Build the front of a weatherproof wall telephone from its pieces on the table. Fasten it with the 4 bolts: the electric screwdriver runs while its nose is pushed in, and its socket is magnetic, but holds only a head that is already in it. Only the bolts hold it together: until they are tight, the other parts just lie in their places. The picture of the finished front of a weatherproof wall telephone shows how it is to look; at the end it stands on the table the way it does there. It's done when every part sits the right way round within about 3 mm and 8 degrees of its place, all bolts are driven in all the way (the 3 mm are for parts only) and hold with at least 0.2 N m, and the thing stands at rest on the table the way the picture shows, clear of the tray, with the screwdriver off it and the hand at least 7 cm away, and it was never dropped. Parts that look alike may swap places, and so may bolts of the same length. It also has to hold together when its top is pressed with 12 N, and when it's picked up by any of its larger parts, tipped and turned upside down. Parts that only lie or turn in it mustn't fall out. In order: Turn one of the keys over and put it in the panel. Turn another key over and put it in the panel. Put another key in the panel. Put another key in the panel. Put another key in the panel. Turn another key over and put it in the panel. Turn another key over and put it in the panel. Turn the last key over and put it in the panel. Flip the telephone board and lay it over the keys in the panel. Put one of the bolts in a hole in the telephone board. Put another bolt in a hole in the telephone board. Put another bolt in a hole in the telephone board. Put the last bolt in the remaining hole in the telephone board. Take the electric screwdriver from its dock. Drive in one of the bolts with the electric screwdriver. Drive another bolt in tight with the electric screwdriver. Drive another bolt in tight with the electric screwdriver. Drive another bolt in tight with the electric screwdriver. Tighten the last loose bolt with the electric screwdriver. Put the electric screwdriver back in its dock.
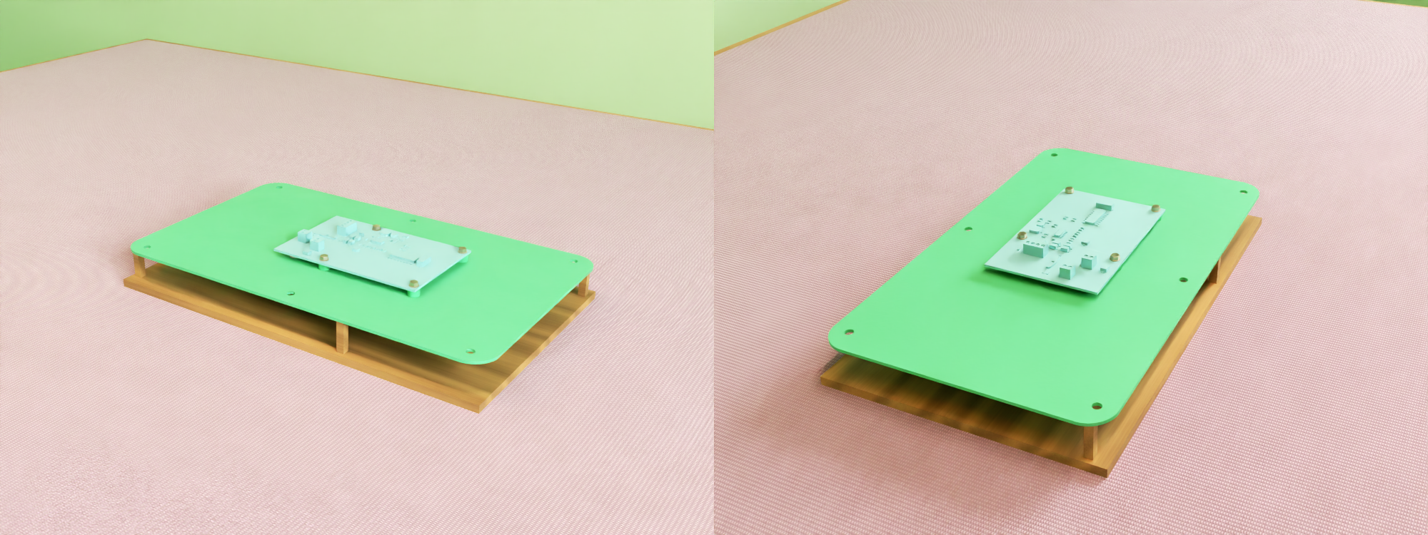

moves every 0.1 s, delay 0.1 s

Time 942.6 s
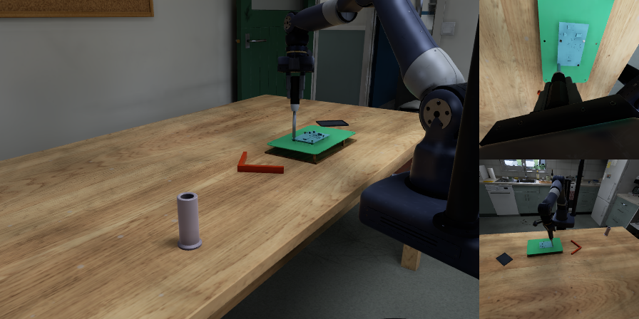C519 R545563580498598481595496469028e585483518

R500499498
R500499499
R500499500
hold
R501499501
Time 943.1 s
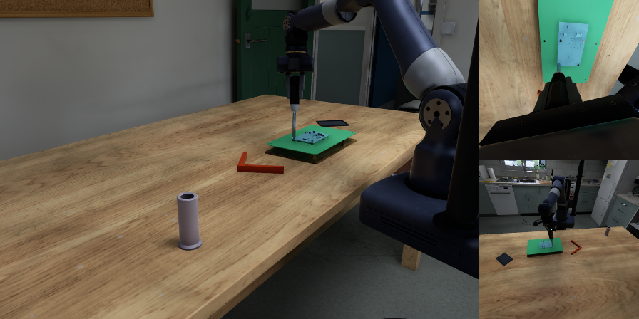C519 R545563580499598481595495469028e584484518

R502499500
hold
R502499499
R501499499
hold
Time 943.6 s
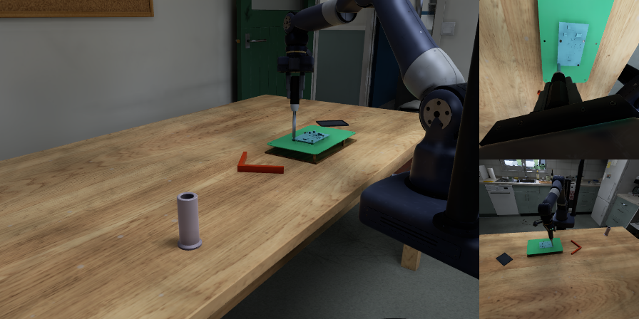C519 R545563580498598481595496469028e584483518

R501499499
hold
hold
hold
hold
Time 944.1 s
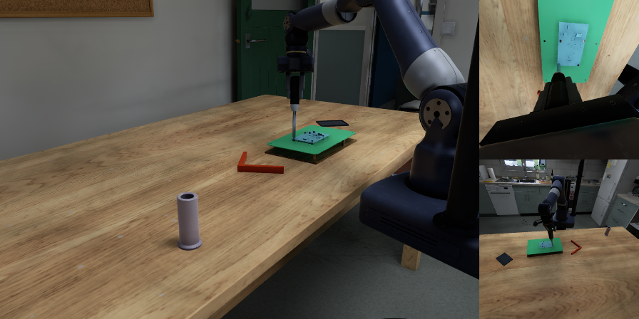C519 R545563580498598481595496469028e584483518

hold
R501499497502500500500
R500498492506500499500
R500498489509500499500
R500499489509500499500
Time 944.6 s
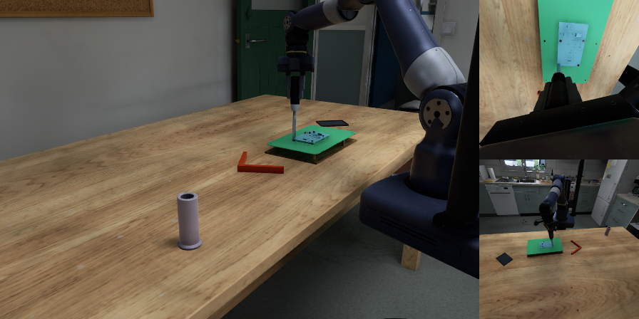C519 R545563578499599487595497469028e585479513

R500499491507500499500
R500500492506500499500
R500500494505500499500
R501499496503500500500
R501499498
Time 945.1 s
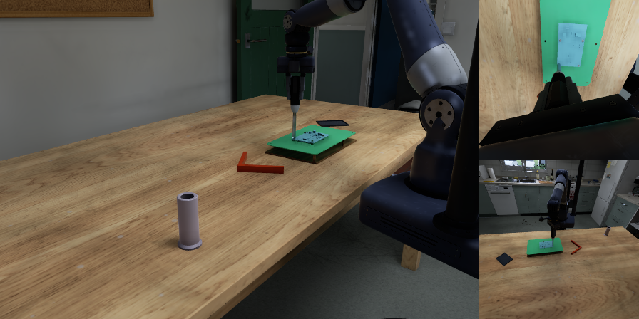C519 R544563573501600499595499469028e586474506

hold
hold
R501499499
hold
hold
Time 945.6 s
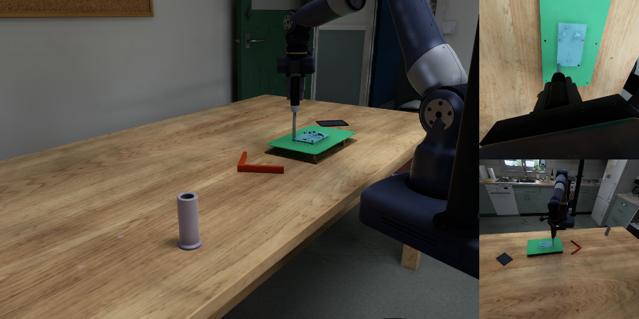C519 R544563573500600500595500468028e586474506

hold
hold
R501500499
R501502499
R501503500
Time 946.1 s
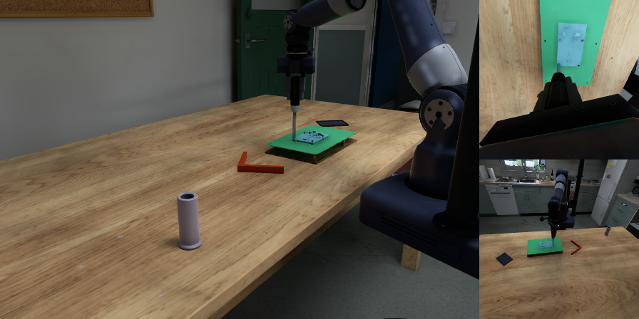C519 R544563573500600500595500468028e586474506

hold
R501503500
hold
R501503499
hold
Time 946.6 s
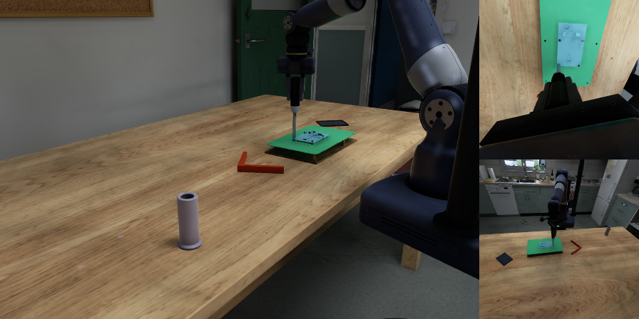C519 R544563573500600500595500469028e586474506

hold
R501503500
hold
hold
R501503499
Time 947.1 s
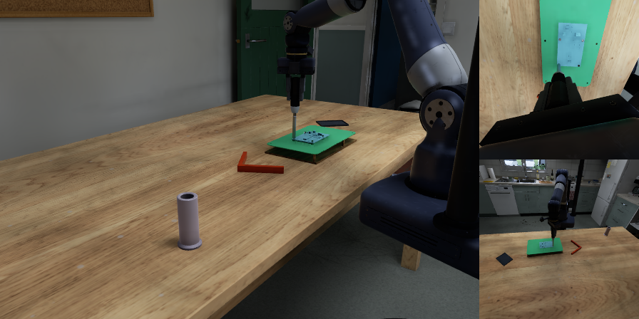C519 R544563573500600500595500469028e586474506

hold
hold
hold
R501503500
hold
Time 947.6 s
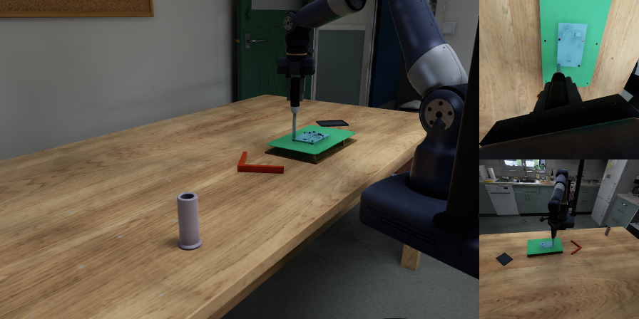C519 R544563573500600500595500469028e586474506

hold
hold
hold
hold
hold
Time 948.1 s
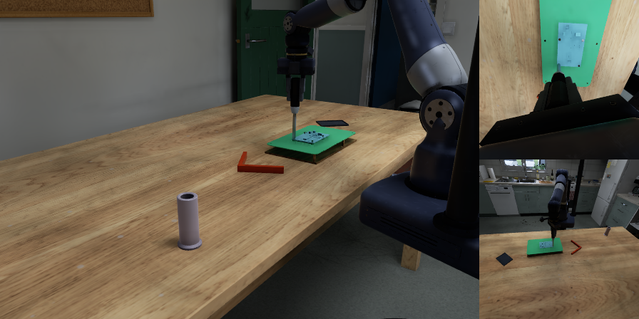C519 R544564573500600500595500469028e586474506

hold
hold
hold
hold
hold
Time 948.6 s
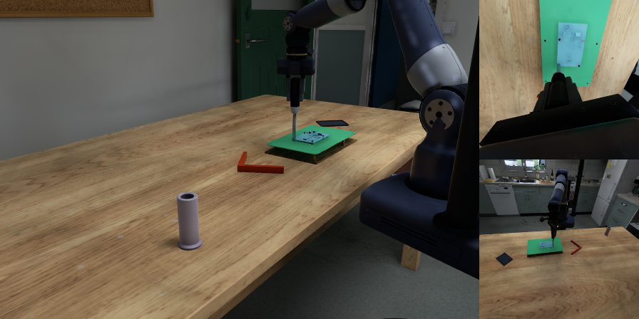C519 R544564573500600500595500469028e586474506

hold
hold
hold
hold
hold
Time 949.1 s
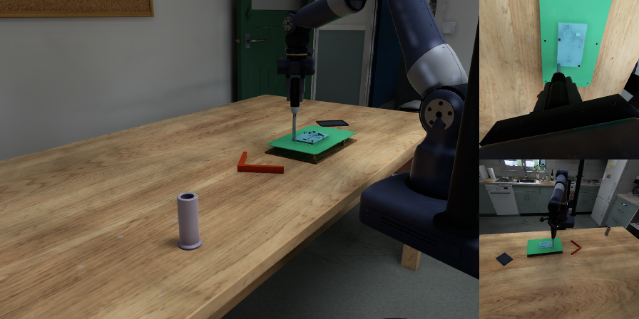C519 R544564573500600500595500469028e586474506

hold
hold
hold
hold
hold
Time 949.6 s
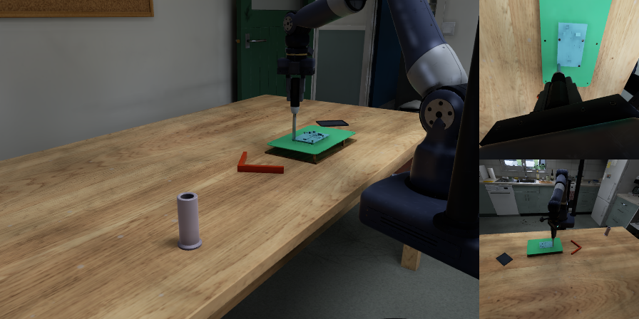C519 R544564573500600500595500469028e586474506

hold
hold
hold
hold
hold
